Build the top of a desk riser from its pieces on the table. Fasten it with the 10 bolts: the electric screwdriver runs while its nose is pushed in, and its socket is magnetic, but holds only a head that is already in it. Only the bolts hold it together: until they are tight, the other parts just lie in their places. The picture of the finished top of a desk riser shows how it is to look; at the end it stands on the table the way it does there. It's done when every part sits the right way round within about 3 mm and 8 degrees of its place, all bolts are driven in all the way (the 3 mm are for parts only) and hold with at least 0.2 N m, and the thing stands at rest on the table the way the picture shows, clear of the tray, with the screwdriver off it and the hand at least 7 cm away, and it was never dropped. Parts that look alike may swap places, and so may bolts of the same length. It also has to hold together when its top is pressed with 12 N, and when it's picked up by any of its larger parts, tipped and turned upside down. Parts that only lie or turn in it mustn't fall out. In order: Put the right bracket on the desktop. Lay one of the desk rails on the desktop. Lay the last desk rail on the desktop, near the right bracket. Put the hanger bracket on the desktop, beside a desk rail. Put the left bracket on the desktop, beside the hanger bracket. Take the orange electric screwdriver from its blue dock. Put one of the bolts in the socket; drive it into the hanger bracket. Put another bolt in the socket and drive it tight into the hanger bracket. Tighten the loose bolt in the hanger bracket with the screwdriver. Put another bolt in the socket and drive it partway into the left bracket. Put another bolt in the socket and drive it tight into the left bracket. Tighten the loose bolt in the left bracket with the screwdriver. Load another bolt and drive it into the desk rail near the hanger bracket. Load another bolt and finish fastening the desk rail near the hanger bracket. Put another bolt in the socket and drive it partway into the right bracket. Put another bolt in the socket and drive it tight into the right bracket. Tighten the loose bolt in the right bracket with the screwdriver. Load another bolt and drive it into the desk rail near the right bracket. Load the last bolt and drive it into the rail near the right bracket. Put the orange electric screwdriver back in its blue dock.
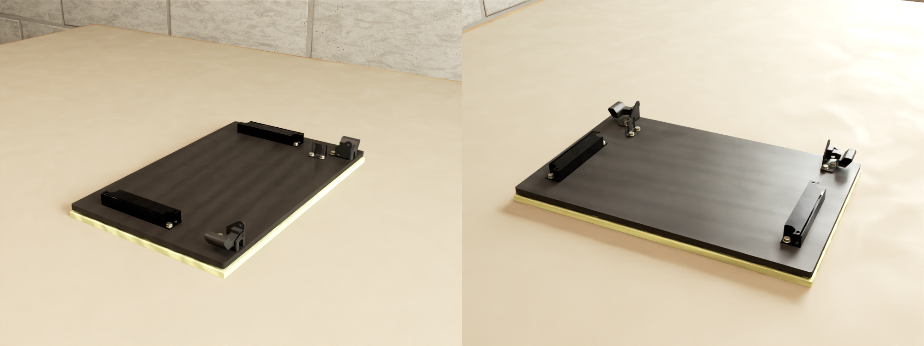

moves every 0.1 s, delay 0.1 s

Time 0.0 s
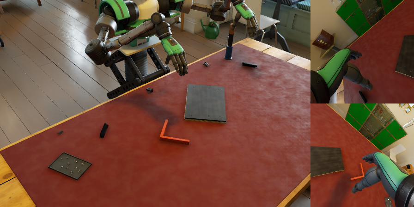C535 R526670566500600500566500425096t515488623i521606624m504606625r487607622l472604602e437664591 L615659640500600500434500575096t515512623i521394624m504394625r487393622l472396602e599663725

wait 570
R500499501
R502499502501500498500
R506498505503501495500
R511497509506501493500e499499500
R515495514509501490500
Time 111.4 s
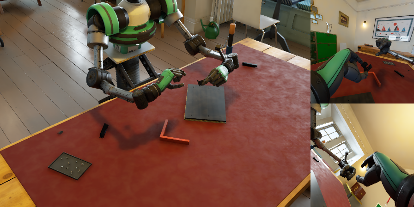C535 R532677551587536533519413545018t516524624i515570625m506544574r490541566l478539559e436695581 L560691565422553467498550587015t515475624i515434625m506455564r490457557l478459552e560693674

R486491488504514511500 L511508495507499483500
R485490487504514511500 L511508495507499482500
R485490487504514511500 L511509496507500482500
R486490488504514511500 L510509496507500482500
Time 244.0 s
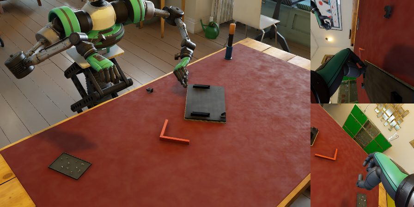C535 R459668525518597481578475443017t517524607i517569608m506544574r490540566l479539560e356664560 L544718607537573443575513565000t515458624i516447626m506455564r490458557l478459552e532670730

L535500508500480499500
L534500507500480499500
L534500507500480499500
L534501507500480499500
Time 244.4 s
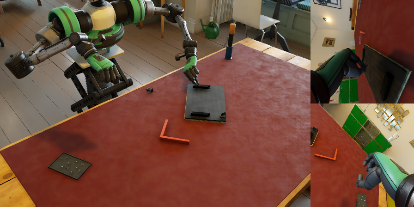C535 R459668525518597481578475443017t517524607i517569608m506544574r490540566l479539560e356664560 L559718611552573455554513583000t515458624i516447626m506455564r490458557l478459552e532667732

L536501507500480499500
L536501507500480499500
L536502507500480499500
L534505507500480499500
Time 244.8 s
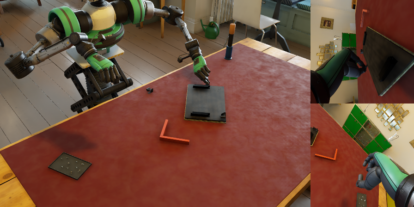C535 R459668525518597481578475443017t517524607i517569608m506544574r490540566l479539560e356664560 L574718615563572471529513595000t515458624i516447626m506455564r490458557l478459552e531672731

L526513505501484499500
L516520503501490499500
L507521502
L502518501
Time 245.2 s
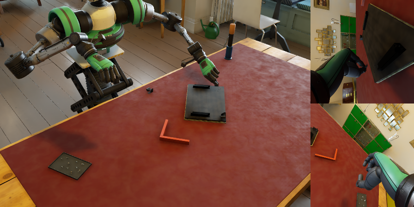C535 R459668525517597481578475443017t517524607i517569608m506544574r490540566l479539560e356664560 L585723617568572486508512599000t515458624i516447626m506455564r490458557l478459552e529680727

L500511500500499500500
hold
hold
hold
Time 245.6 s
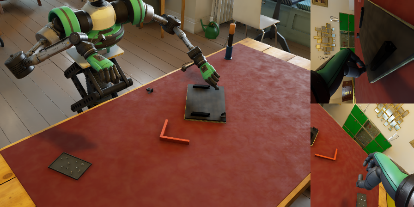C535 R459668525518597481578475443017t517524607i517569608m506544574r490540566l479539560e356664560 L586728617569572487506512599000t515458624i516447626m506455564r490458557l478459552e528684726

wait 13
L500500501500501500500t501493498i501507498
L500502501499502501500t501494498i501506498m500500501r500500501
L500504501498502502500m500501502l500501501
L500504501498501502500t501495499i501505499r500500502l500501502
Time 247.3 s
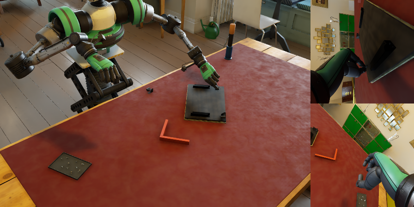C535 R459668525518597481578475443017t517524607i517569608m506544574r490540566l479539560e356664560 L586728618568572486507512599000t515459624i516447626m506455564r490458557l478459552e528683726

L500503501499501502500m500501502r500501502
Lm500500502r500501502l501500502
L500500500t501496499m500500502
Lm500500502r500500501
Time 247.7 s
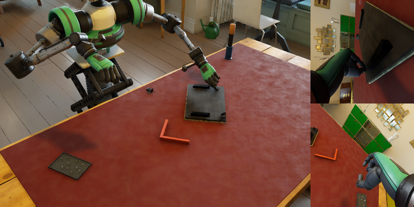C535 R459668525518597481578475443017t517524607i517569608m506544574r490540566l479539560e356664560 L586730618566573484508514599000t515458625i517447626m506456567r490459560l478460554e528682727

Lr500500501l500501501
hold
Lm500500501r500500501
hold
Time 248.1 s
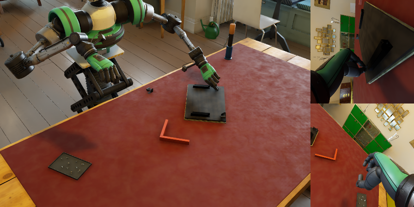C535 R459668525518597481578475443017t517524607i517569608m506544574r490540566l479539560e356664560 L586730618566573484508514599000t515459625i517447626m506456569r490459561l479460556e528682727

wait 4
Ll500500501
hold
hold
Lt501497499i500504499
Lt500498499i500502499
Lt500501500i501500500
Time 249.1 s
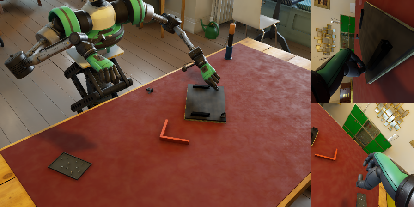C535 R459668525518597481578475443017t517524607i517569608m506544574r490540566l479539560e356664560 L586730618566573484508514599000t515459625i516447626m506456570r490459562l479461557e528682727

Li500498500
Lt500502500i499495501
Lt500503500i499493501
Lt500506500i499490500m500500502r500501502l500500501
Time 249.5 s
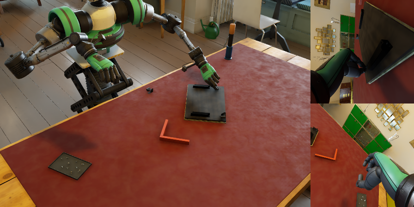C535 R459668525518597481578475443017t517524607i517569608m506544574r490540566l479539560e356664560 L586730618566573484508514599000t515460625i517449625m506456570r490459562l479461557e528682727

Li499491500m500500503r500501503l500500502
Li499495499m500500503r500501503
Lm500500502r500500502l500500502
hold
